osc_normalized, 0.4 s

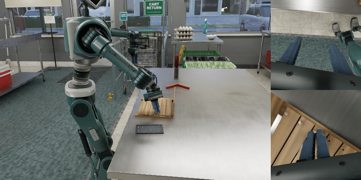R 399 -162 35, 15 -35 -92, -92 -39 0, 6. L 373 336 230, 0 0 -100, -50 -86 1, 56. Base. Camera -9 -1483 631, 19 93 -32, 98 -21 -2

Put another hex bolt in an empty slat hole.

[0.000, 0.000, 0.000, 0.000, 0.000, 0.000, 0.62, 0.000, 0.000, 0.000, 0.000, 0.000, 0.000, -0.02, 0.000, 0.000, 0.000]
